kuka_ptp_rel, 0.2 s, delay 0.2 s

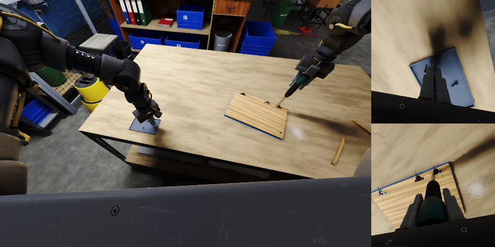R joints 116 43 -141 55 -73 34 -39, 579 -569 173, 0 0 -100, -66 -75 0, 36. L joints 104 18 -128 109 -51 3 -144, 485 152 36, 1 -6 -100, -63 78 -5, 2. Torso joints 655. Base. Camera 119 -4 577, 54 -3 -84, -5 -100 0

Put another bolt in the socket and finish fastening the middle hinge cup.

R: PTP_REL {A1 -0.08, A2 0.09, A3 0.03, A4 0.04, A5 0.09, A6 -0.06, A7 0.01}
R: GRIP(0.0)
L: PTP_REL {A1 -4.78, A2 8.00, A3 5.50, A4 2.17, A5 8.38, A6 -2.58, A7 10.52}
L: GRIP(0.0)
